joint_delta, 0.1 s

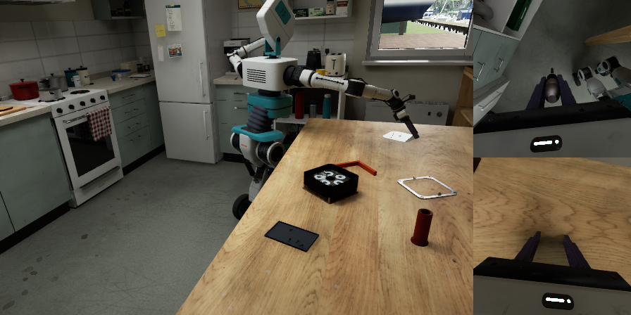R joints 57 78 -72 73 -126 57 69, 482 -719 17, 29 -50 -81, -87 -50 0, 60. L joints 116 68 -91 97 103 -111 16, 420 393 263, 1 -1 -100, -26 -97 0, 29. Torso joints 284. Base. Camera -1351 -1472 650, 55 74 -39, 79 -62 -5

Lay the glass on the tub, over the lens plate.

R493521499553493516533499 L501499500500500499501471 B500500500
